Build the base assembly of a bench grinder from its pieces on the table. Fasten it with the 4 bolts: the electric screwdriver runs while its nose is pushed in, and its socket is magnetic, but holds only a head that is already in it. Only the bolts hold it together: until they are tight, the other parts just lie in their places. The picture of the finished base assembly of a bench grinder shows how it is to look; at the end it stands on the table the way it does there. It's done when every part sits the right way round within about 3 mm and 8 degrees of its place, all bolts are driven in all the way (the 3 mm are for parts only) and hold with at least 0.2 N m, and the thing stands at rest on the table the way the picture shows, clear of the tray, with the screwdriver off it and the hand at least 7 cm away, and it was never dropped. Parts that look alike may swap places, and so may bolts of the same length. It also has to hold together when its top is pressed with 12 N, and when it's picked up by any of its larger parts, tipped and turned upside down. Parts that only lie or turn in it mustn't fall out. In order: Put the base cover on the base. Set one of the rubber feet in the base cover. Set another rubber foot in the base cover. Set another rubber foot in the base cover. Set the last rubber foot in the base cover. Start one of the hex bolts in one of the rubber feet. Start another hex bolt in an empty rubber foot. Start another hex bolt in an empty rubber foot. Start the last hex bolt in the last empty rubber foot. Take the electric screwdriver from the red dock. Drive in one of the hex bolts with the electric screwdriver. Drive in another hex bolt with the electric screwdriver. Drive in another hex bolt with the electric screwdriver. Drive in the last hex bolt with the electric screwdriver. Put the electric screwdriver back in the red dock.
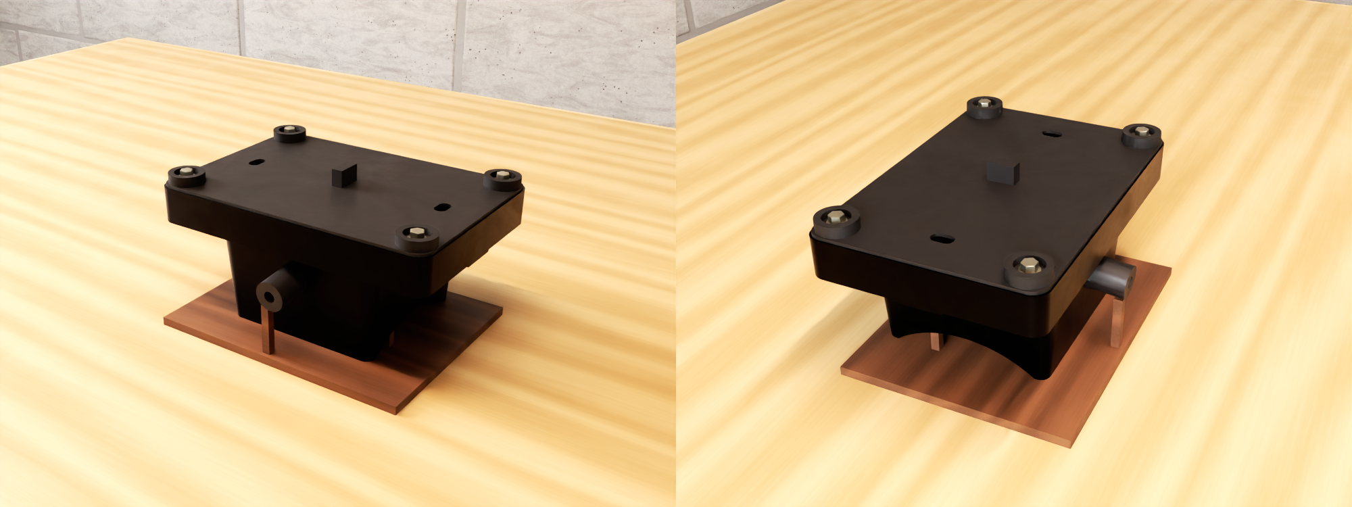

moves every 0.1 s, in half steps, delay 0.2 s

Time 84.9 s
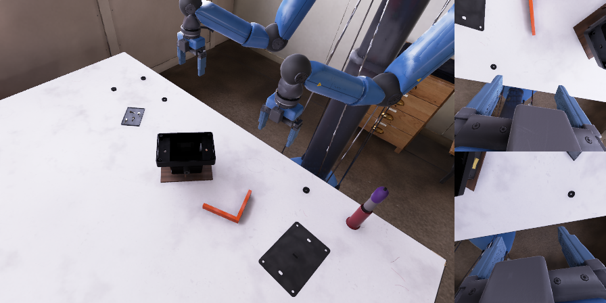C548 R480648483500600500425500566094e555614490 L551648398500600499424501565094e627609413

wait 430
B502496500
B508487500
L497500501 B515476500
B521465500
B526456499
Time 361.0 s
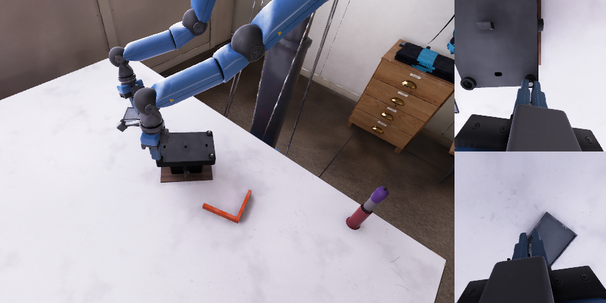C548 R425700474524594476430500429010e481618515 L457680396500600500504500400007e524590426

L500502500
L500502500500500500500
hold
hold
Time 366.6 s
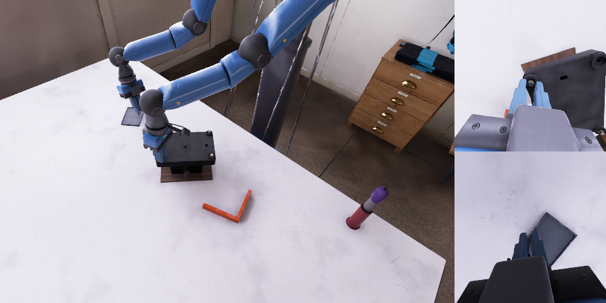C548 R425700474524594476430500429010e481618515 L461681396500600500520500598016e530596428

L499498502500486500500
hold
hold
hold
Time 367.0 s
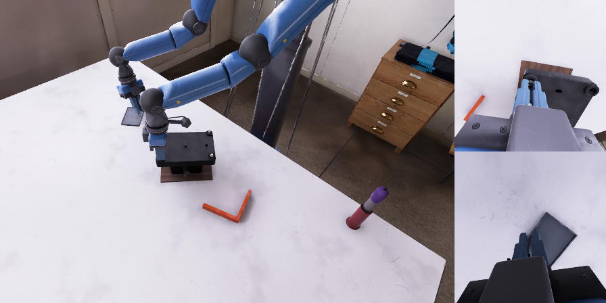C548 R425700474524594476430500429010e481618515 L461680397500600499489501599008e530597428

L500500500500512500500
L501502498500550500500
L500502496500584500500
L498502495500596500500
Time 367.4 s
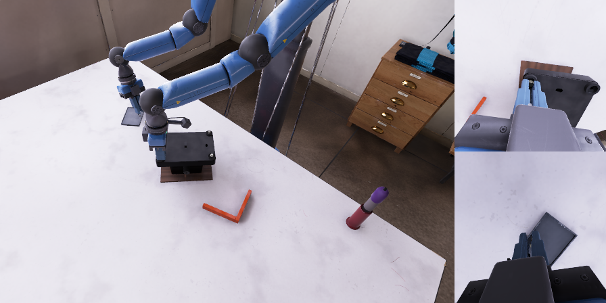C548 R425700474524594476430500429010e481618515 L461680397500600499506501600007e530596428

L498502495500596500500
L495502496500596500500
L495502496500598500500
L493504497500598500500
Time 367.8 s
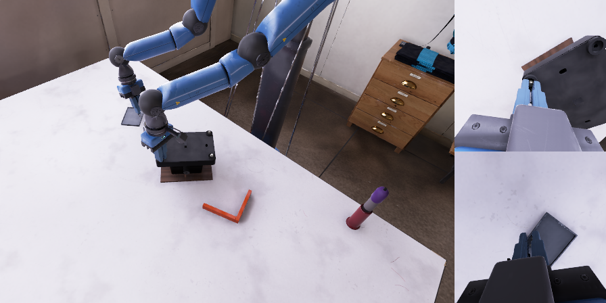C548 R425700474524594476430500429010e481618515 L460680395500600500572500570007e528594427

L493504497500596500500
L494504499499596502500
L494504499499598502500
L493502501500598500500
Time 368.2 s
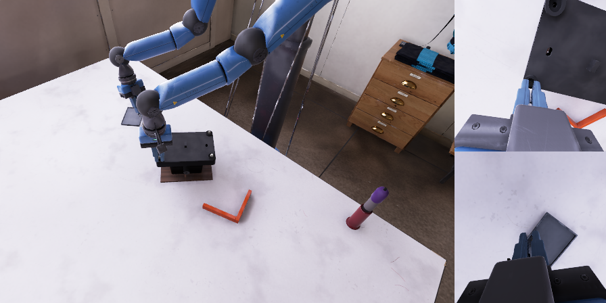C548 R425700474524594476430500429010e481618515 L459680395500600500600500503008e526591426

L493502501500598500500
L492502503500598500500
L494502504500584500500
L495498502501548503500
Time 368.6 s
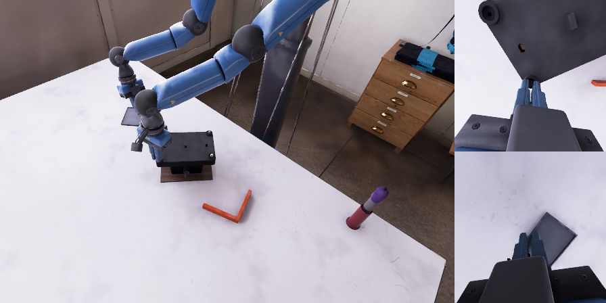C548 R425700474524594476430500429010e481618515 L458681395501600500575499434007e523589425

L497496501
hold
L497494501500500500500
hold
